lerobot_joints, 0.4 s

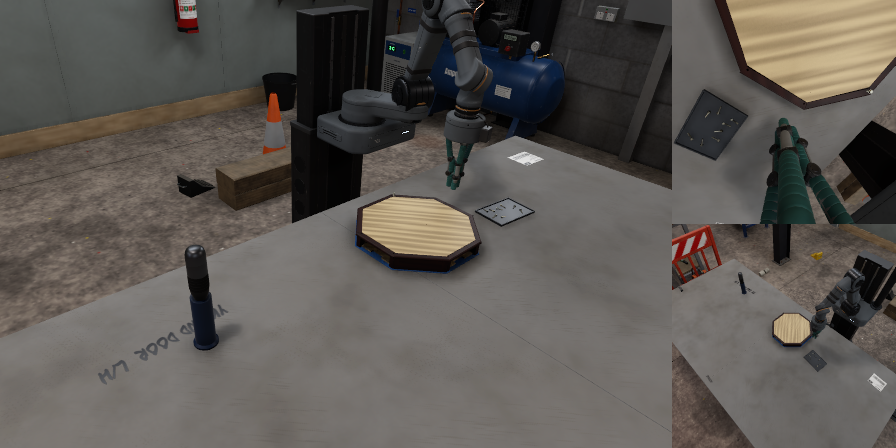R joints -25 42 10 130 -13 46 -13, 451 -11 82, -1 -1 -100, -26 -96 1, 8. Torso joints 642. Base. Camera 1182 -1118 715, -63 58 -52, 66 75 4
{"j1.pos": -25.2, "j2.pos": 41.9, "j3.pos": 10.5, "j4.pos": 130.3, "j5.pos": -12.8, "j6.pos": 45.8, "j7.pos": -12.5, "grip.pos": 6, "t1.pos": 642.1, "forward.pos": 0.0, "left.pos": 0.0, "turn_left.pos": 0.0}

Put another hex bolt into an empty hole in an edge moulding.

{"j1.pos": -22.1, "j2.pos": 28.3, "j3.pos": 13.4, "j4.pos": 126.1, "j5.pos": -12.4, "j6.pos": 46.9, "j7.pos": -47.5, "grip.pos": 8, "t1.pos": 642.1, "forward.pos": 0.0, "left.pos": 0.0, "turn_left.pos": 0.0}
